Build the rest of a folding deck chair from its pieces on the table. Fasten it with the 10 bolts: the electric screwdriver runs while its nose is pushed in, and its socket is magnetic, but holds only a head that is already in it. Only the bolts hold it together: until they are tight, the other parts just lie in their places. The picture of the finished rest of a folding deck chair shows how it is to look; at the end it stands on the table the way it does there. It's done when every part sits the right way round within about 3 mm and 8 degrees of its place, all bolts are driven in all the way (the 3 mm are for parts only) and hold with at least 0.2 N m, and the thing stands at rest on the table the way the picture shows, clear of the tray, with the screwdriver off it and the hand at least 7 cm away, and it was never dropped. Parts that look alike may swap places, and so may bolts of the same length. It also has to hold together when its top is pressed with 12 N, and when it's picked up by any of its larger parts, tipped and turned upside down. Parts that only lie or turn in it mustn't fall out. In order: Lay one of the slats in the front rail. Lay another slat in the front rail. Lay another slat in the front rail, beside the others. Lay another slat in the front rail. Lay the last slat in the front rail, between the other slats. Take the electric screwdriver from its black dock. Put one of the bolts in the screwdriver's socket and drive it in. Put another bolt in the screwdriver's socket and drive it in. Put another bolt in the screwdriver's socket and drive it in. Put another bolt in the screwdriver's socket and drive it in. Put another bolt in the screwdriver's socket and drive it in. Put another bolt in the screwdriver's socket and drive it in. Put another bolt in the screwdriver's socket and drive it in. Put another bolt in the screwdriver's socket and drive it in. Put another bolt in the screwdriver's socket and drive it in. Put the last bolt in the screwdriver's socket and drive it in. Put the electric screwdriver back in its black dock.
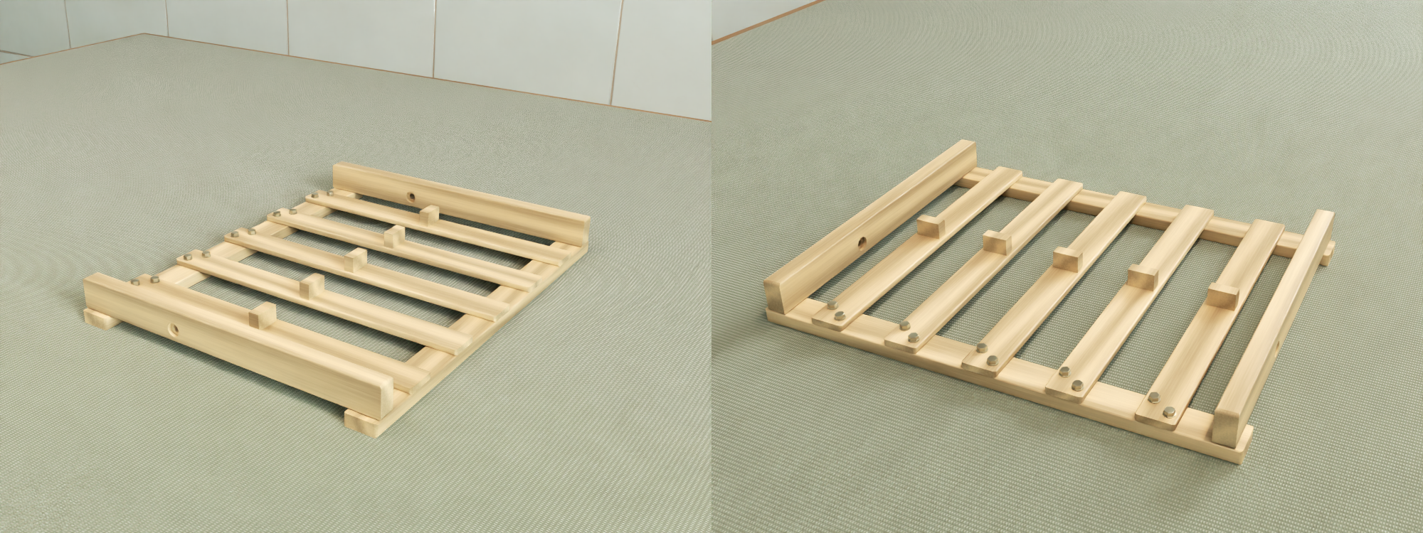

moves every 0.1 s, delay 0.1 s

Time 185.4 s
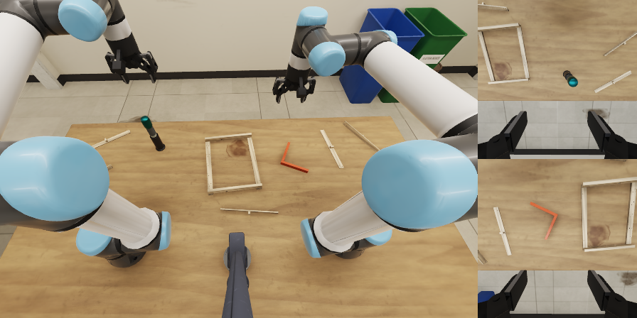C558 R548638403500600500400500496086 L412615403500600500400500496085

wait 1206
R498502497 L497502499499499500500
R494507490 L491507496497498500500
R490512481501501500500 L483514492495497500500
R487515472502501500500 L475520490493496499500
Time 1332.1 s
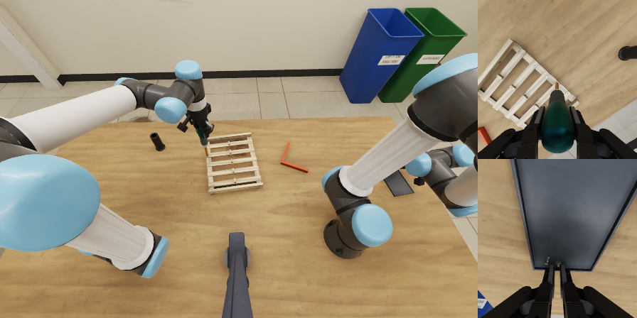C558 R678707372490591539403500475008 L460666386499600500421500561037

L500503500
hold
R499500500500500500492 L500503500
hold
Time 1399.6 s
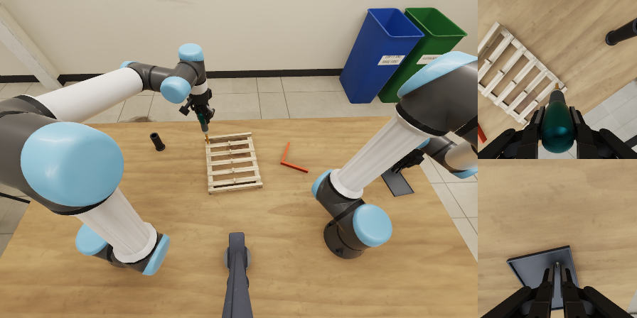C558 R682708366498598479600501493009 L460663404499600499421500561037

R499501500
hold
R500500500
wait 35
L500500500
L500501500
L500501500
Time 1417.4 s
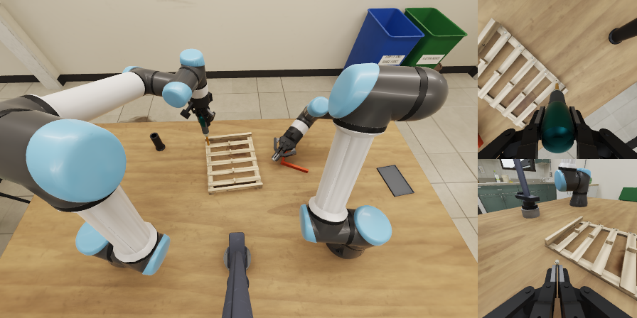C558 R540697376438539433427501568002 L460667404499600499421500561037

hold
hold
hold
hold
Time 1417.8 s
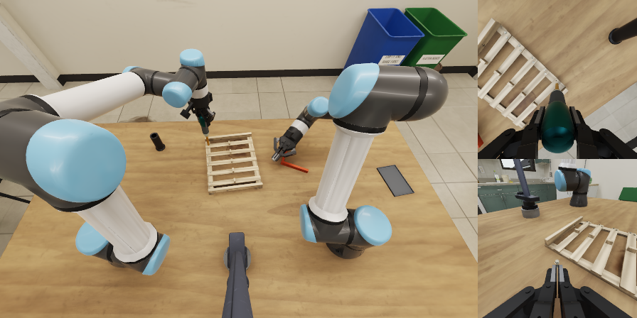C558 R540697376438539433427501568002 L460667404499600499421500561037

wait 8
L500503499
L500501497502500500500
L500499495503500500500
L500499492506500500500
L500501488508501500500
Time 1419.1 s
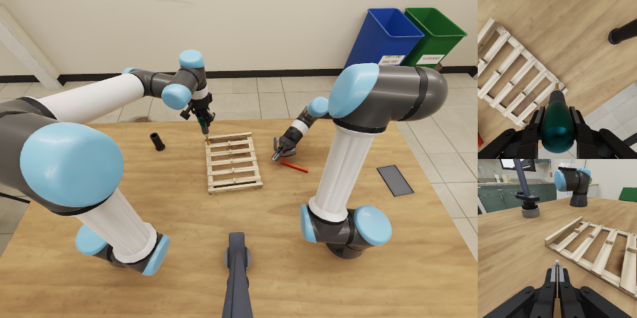C558 R540697376437539433427501568002 L460667402499600502421498561037

L500501485509501500500
L499502483510500500500
L499503482510500500500
L499504483509500500500
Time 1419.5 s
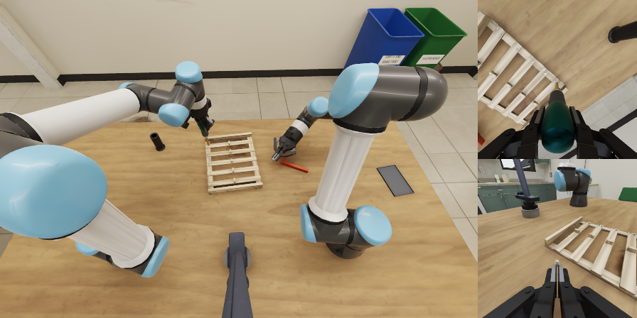C558 R540697376437539433427501568002 L460667396499599517421489561037

L499504484509500500500
L500504485508499501500
L499502489505499501500
L499498494502500501500
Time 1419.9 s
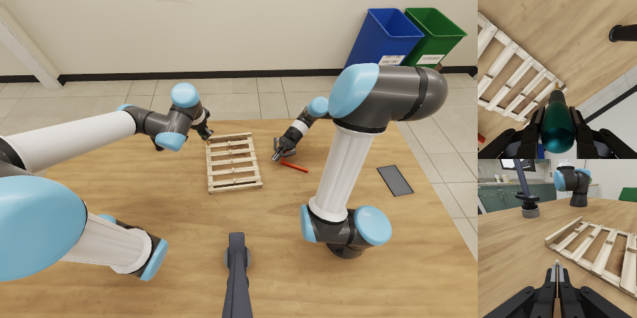C558 R540697376437539433427501568002 L460668390500594534421480558037

L500491497500500500500
L502484499
L507478498
L512477497500502500500
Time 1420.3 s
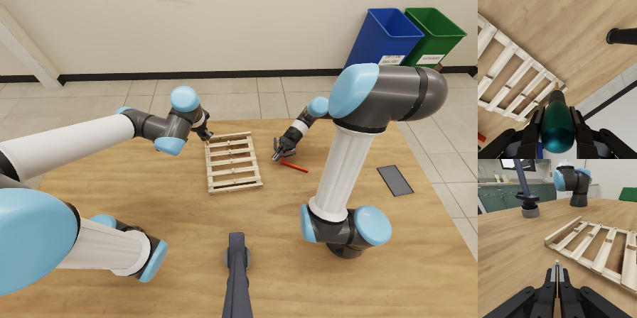C558 R540697376438539433427501568002 L460666388499594535421478557037

L519481495498504500500
L527487494496505500500
L535490492495506500500
L541490490494507500500
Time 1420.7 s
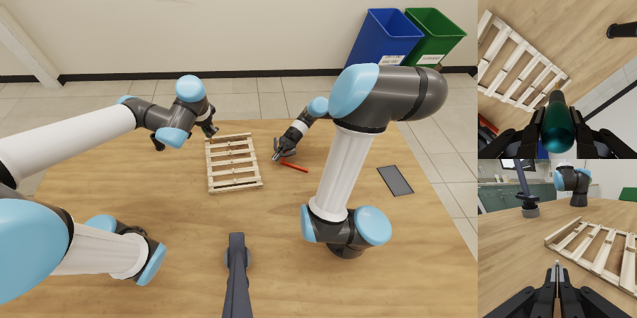C558 R540697376438539433427501568002 L468658386501595532424480561037

L544490491494508501500
L543490493494508501500
L544490492494507500500
L545489491494507500500
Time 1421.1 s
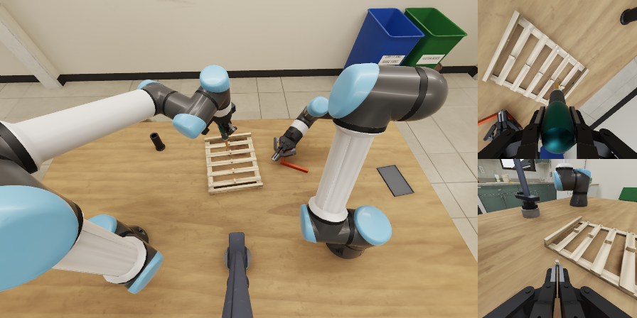C558 R540697376438540433427501568002 L486654382502597523431484571037

L546489491494507501500
L546488492494507501500
L546488492493507501500
L547487491493507501500
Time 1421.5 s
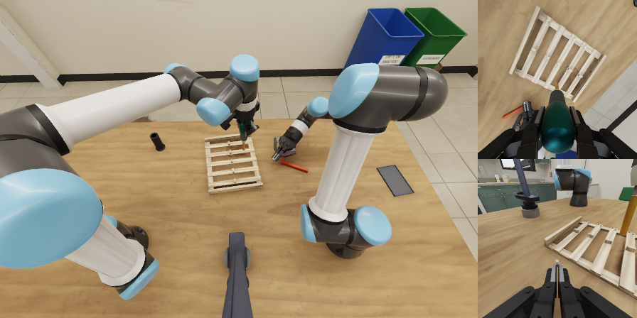C558 R540697376438540433427501568002 L506650378502599514439490579037

L545489491494507501500
L545491491495506501500
L539494492495505501500
L534496492496505501500
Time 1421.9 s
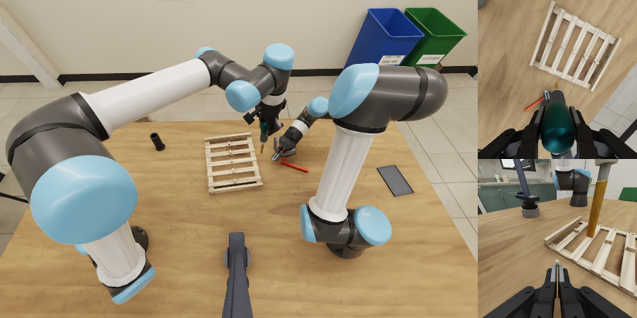C558 R540697376438540433427501568002 L526645374500600505447496585037

L527501494497504501500
L520506496498502501500
L511510498498501500500
L505511498
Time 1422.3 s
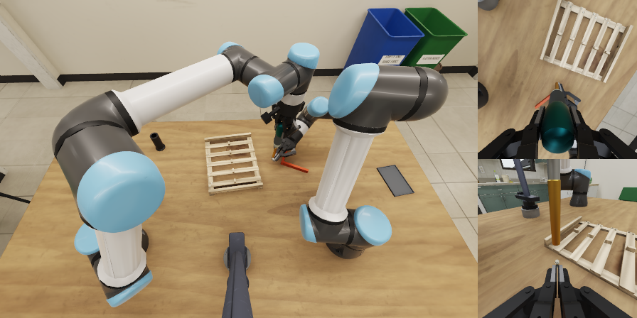C558 R540697376438539433427501568002 L538645372498600500452499588037

L501507500
L500502500
hold
hold
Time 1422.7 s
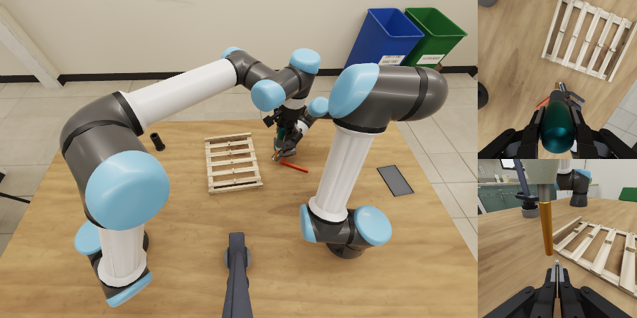C558 R540697376437539433427501568002 L539649371498600499453500588037

hold
hold
hold
hold
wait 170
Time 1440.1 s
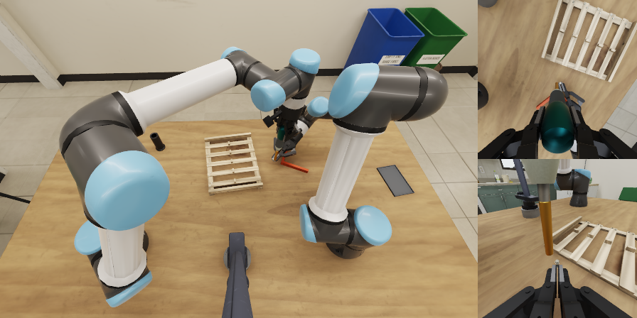C558 R540697376438539433427501568002 L539649371498600499453500588037

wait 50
L500499501500501500500
L499500504500503500500
L498500506500504500500
L497500506500504500500
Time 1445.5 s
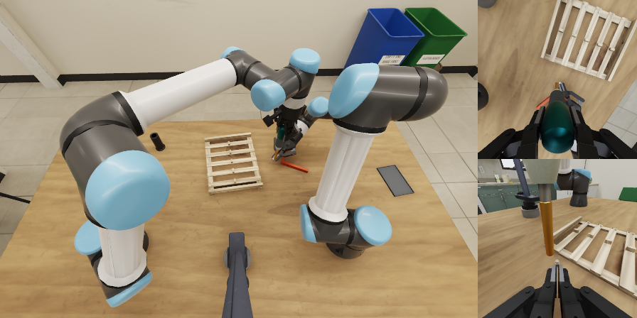C558 R540697376438539433427501568002 L539649372498600499455500589037

L498500504501503500500
L499500503501502500500
L500500502500502500500
R500499500 L500501501
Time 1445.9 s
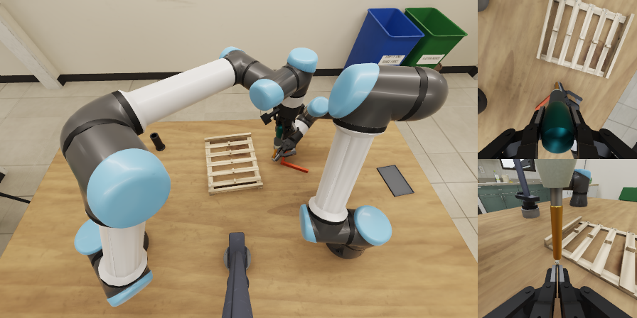C558 R540697376438539433427501568002 L538649374498600500459499591037

L500502500
L500502500
hold
hold
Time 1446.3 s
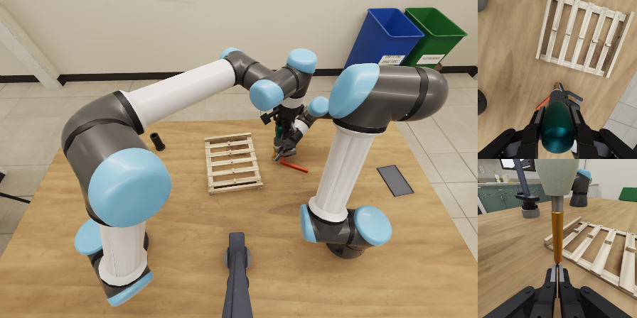C558 R540697376438539433427501568002 L538651374498600500460500592037

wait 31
L499500499
hold
L500499499
L500500499
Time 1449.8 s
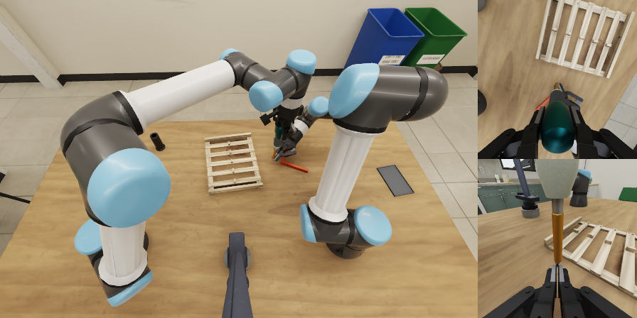C558 R540697376438539433427501568002 L538651374498600500460500592037

hold
L500501500
hold
L500501500
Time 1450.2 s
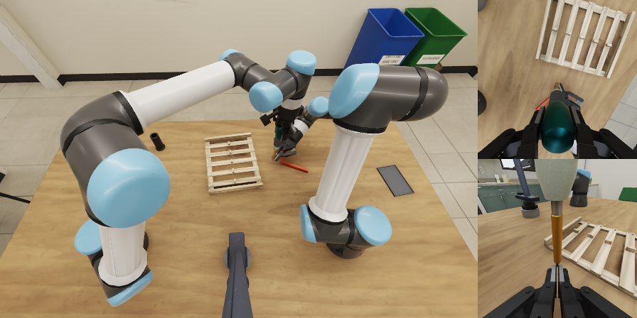C558 R540697376438539433427501568002 L538651374498600500460500592037

L500501500
hold
hold
hold
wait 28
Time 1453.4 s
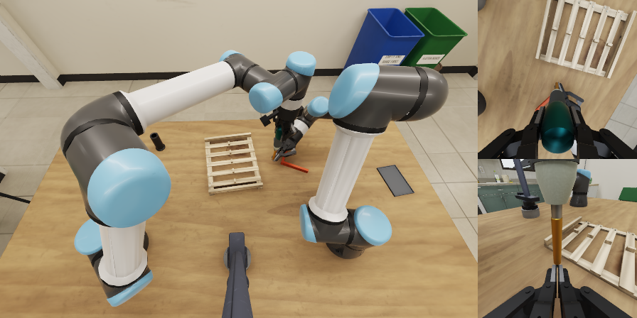C558 R540697376438539433427501568002 L538652374499600500460500592037

hold
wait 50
R500500500500500500514
R500501500500500500505
hold
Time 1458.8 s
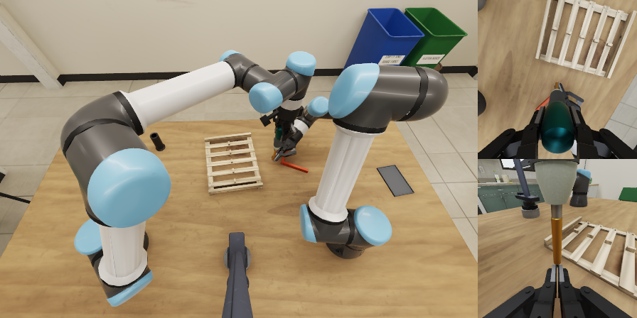C558 R540697376437539433427501568003 L538652374499600500460500592037

hold
hold
R504498503 L500495500
R509495508 L501487500
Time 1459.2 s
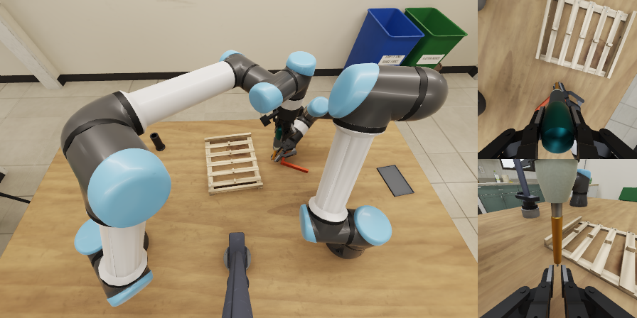C558 R540698376437539433427501568011 L538652374498600500460500592037

R511491511 L495485502500499500500
R510487510 L486489506500497500500
R506479507 L475496510500495500500
R502470502 L466499512500494500500
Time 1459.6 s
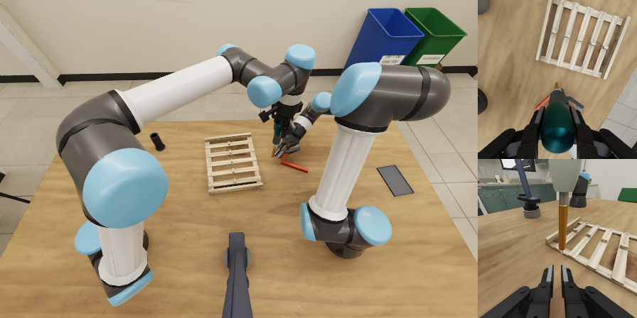C558 R544694379437540433427501568011 L535648375498600500458500591037

R501461500501499500500 L458502514500493500500
R504454502502499498500 L454503516500492500500
R515460504509500491500 L452504517500491500500
R528476504519500482500 L451503518501491501500
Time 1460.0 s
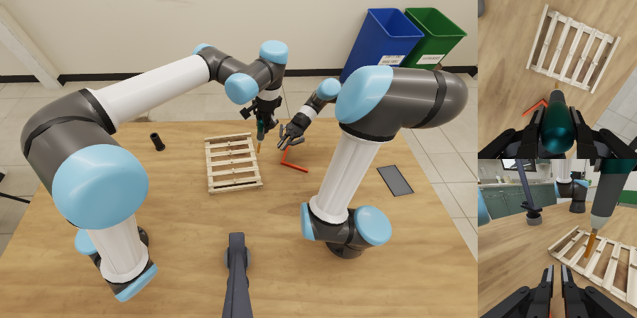C558 R546675381439544434427501568011 L516649382499600499447500585037

R535489503526500476500 L451502517501491501500
R537496504528500473540 L450502517500491500500
R538499505529500472540 L450502517500491500500
R537500506528500473540 L452501517500492501500
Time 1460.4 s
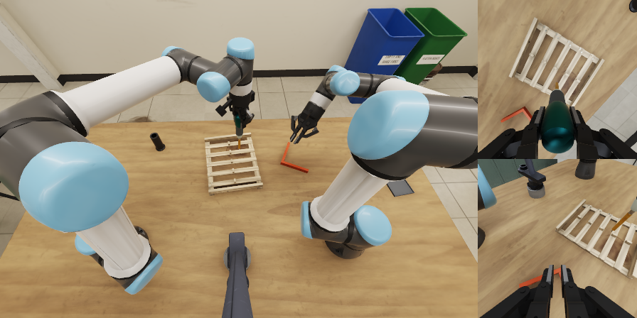C558 R561671383461582458427500569035 L494650389500600500436500577037

R534499506526500475513 L451500517500492501500
R529500504522500479500 L451500517500491501500
R522500503517499484500 L455501516501492501500
R516499502513499488500 L460501515501493501500
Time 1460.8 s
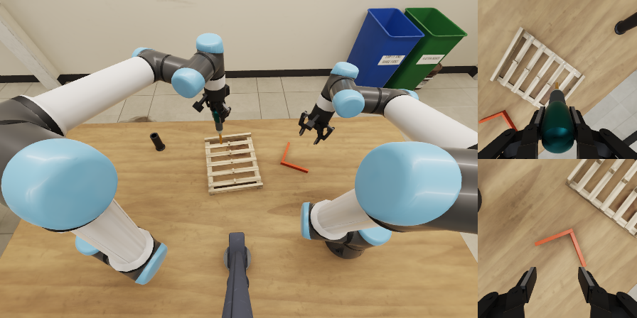C558 R574671384488598487427500569063 L475651396500600499428500569037

R510499501508500492500 L468504512500494500500
L475508509500495500500
R501501500 L484512505
L494513501
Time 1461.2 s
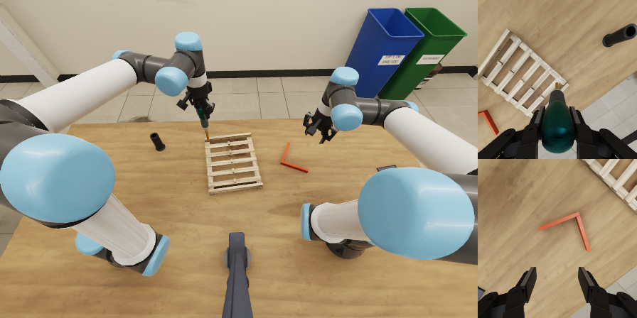C558 R578670385500600500427500568063 L459654401500600500421500562037

L500509499
hold
hold
L501499500
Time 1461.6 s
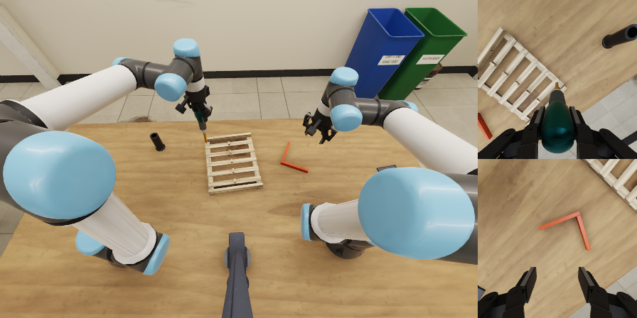C558 R578670385500600500427500568063 L459658401500600500421499562037

hold
L500499500500499500500
hold
hold
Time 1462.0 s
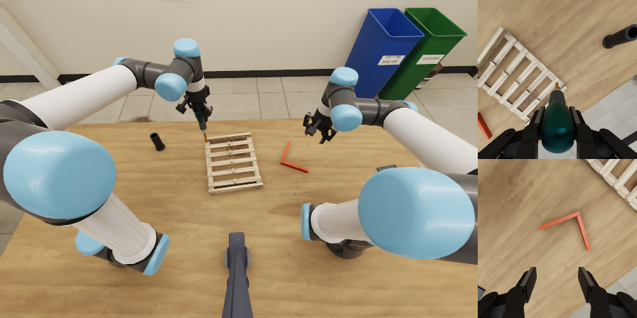C558 R578670385500600500427500568063 L459658401500600500421500561037

hold
hold
hold
hold
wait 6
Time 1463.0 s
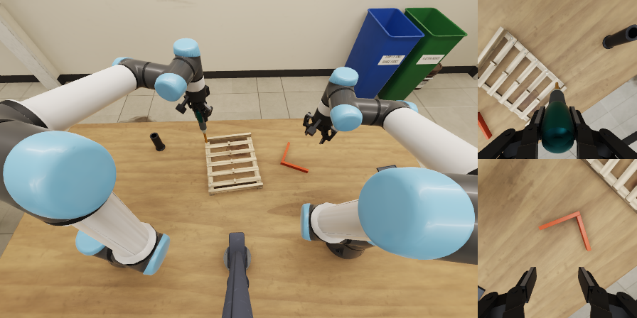C558 R578670385500600500427500568063 L459658401500600500421500561037

hold
hold
hold
hold
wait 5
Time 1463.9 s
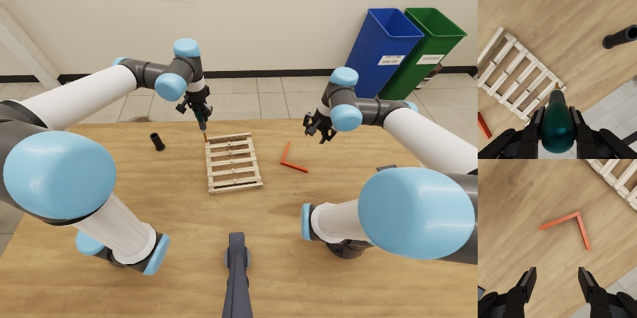C558 R578670385500600500427500568063 L459658401500600500421500561037

hold
hold
hold
hold
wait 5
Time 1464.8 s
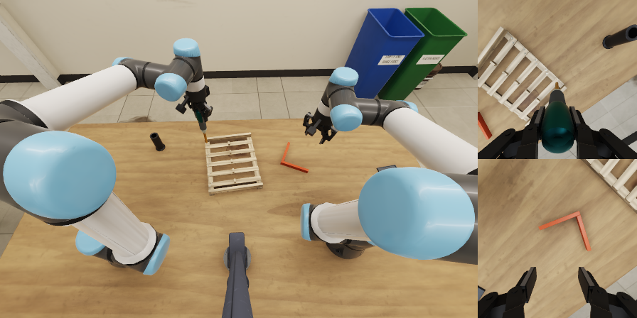C558 R578670385500600500427500568063 L459658401500600500421500561037

hold
hold
hold
hold
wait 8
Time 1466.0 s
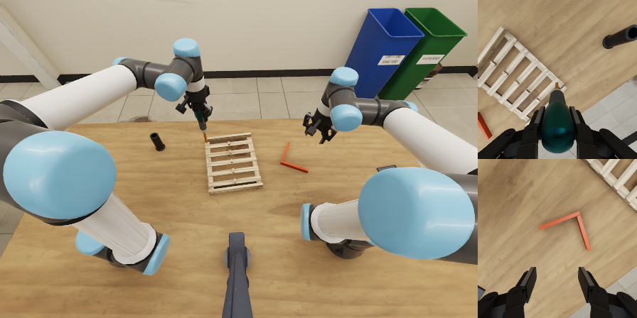C558 R578670385500600500427500568063 L459658401500600500421500561037

hold
hold
hold
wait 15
L500501499
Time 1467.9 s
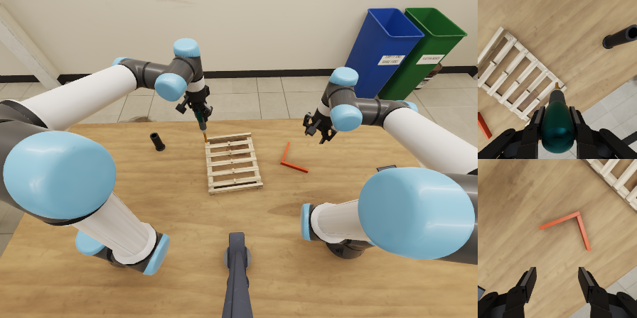C558 R578670385500600500427500568063 L459658401500600500421500561037

L500504498
L499505497
L499504497
L499504498
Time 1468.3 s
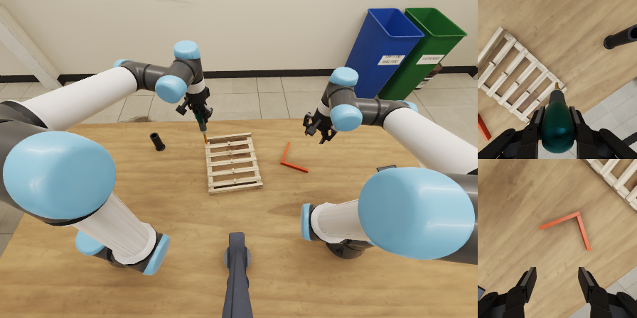C558 R578670385500600500427500568063 L459659400500600500421500561037

L499504498
L499504498
L499503499
L500503500
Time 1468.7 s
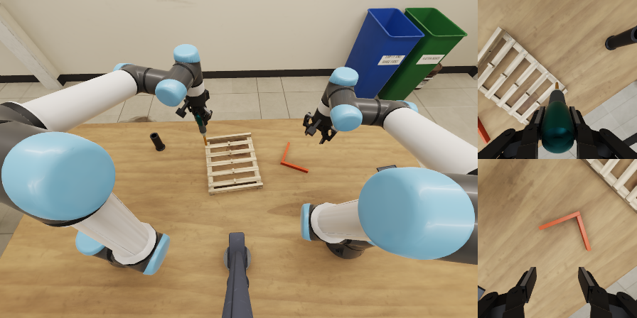C558 R578670385500600500427500568063 L458661400500600500421500561037

L500503500
L500503500
hold
hold
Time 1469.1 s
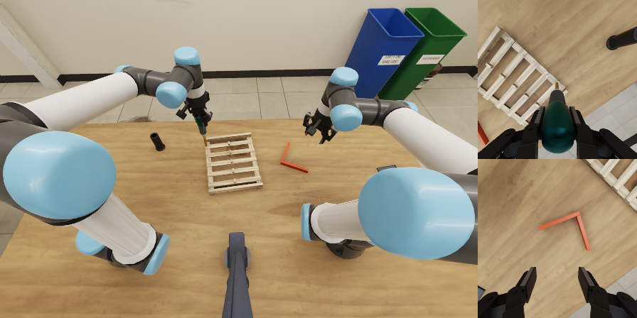C558 R578670385500600500427500568063 L458663400500600500421500561037

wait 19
L500500500
L500501500
L500502500
L500501500
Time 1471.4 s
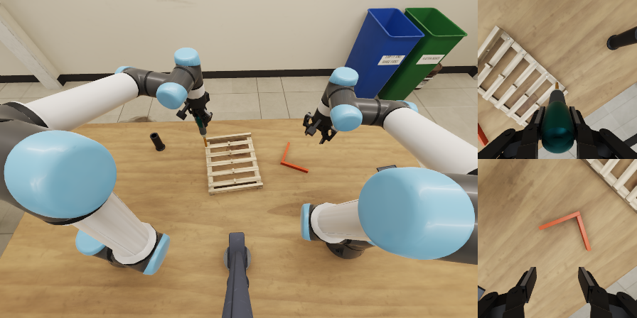C558 R578670385500600500427500568063 L458664400500600500421500561037

L500501500
L500501500
L500501500
L500501500
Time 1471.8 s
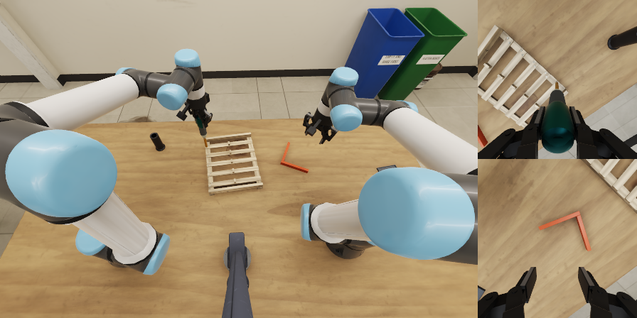C558 R578670385500600500427500568063 L458665400500600500421500561037

L500501500
L500501500
L500501500
L500502499
hold
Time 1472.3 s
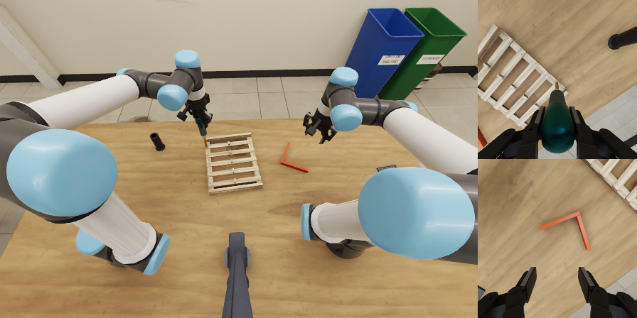C558 R578670385500600500427500568063 L458665400500600500421500561037

hold
L500501500
hold
hold
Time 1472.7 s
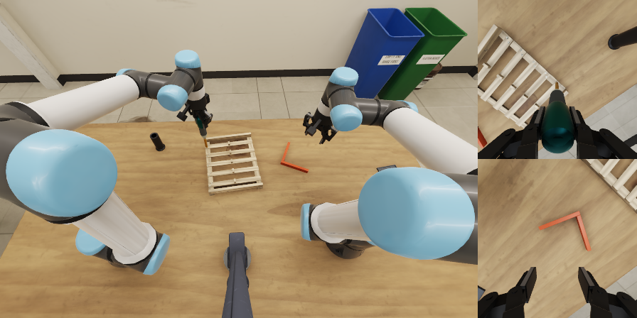C558 R578670385500600500427500568063 L458665400500600500421499561037

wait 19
L500502500
L500503500
L500504499
hold
L500503500
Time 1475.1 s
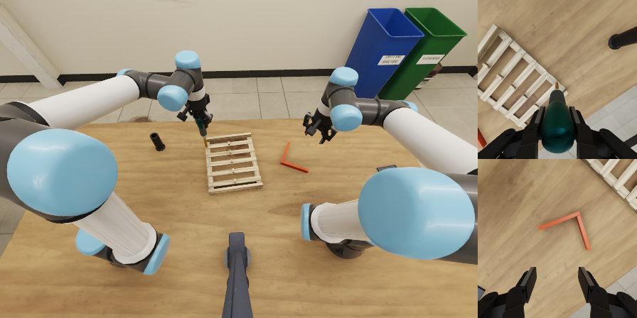C558 R578670385500600500427500568063 L458666400500600500421499561037

hold
hold
hold
hold
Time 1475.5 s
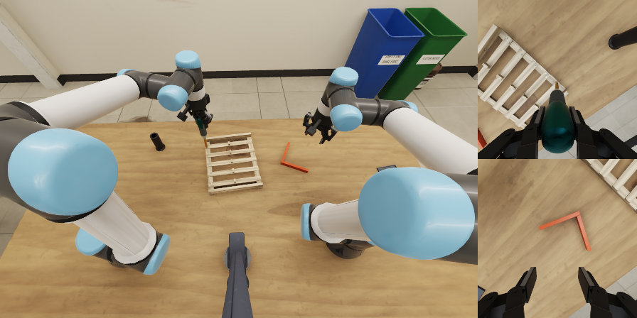C558 R578670385500600500427500568063 L458666400500600500421500561037

L500503499
L500504499
hold
hold
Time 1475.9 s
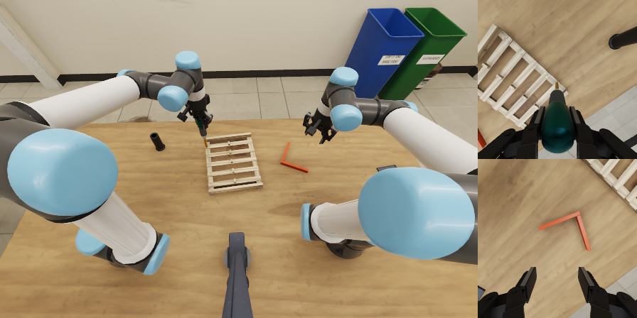C558 R578670385500600500427500568063 L458666400499600500421499561037

hold
L500504500
hold
L500504499
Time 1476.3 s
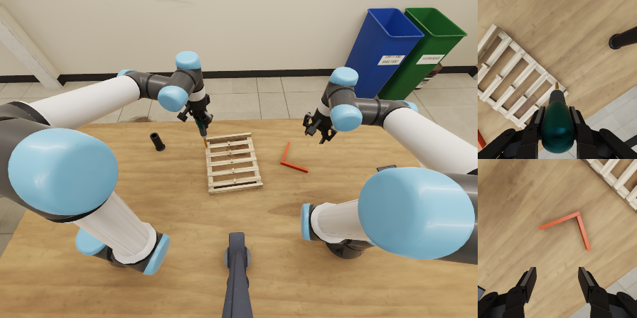C558 R578670385500600500427500568063 L458666400499600500421500561037

L500504499
hold
L500504500
hold
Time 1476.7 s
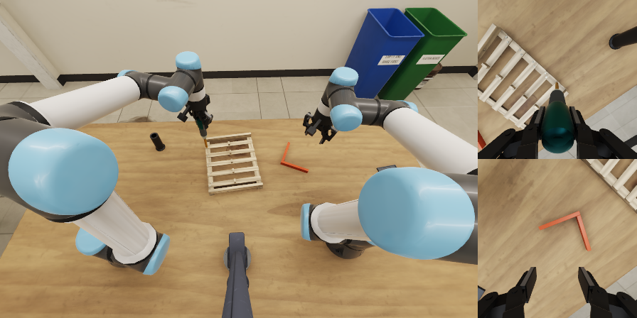C558 R578670385500600500427500568063 L458667400499600500421499561037

L499505499
hold
hold
L500504500
